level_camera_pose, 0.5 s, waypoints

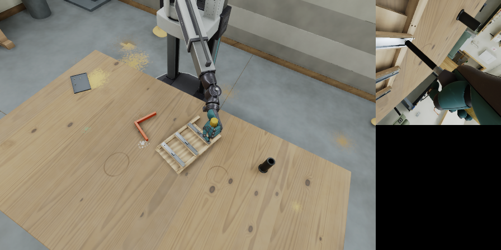R 134 800 444, -64 14 -76, 77 22 -60, 0, tips 36 64 102, 19 31 74, 5 29 74, -9 26 68, -20 27 67. Base. Camera 943, 6 84 54, 100 -7 0
R533700361436514424577522440000t500500500i500500500m500500500r500500500l500500500 B500500500

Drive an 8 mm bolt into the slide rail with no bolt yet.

Rt498503499i501499493r500501493l502500485
